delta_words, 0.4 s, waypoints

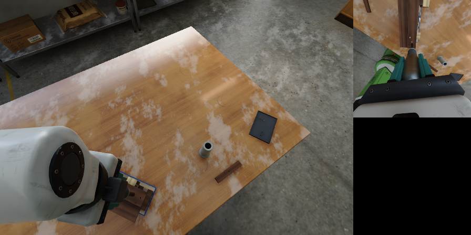R -128 368 25, 0 100 0, 15 0 99, 34. Base. Head -8 62. Camera 719, 0 88 47, 100 0 0

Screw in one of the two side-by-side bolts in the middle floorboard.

R left 7 down 14 away 1 close 34 B500500500
